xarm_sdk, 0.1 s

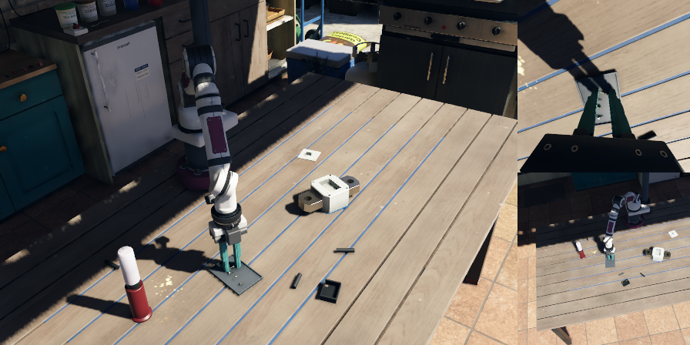R 341 -272 15, 0 0 -100, 46 89 0, 19. Camera 943 -900 860, -52 65 -56, 80 60 -4
arm.set_servo_cartesian([341.1, -272.4, 15.0, -179.9, 0.1, 152.7])
arm.set_gripper_position(200)

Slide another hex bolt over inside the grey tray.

arm.set_gripper_position(157)
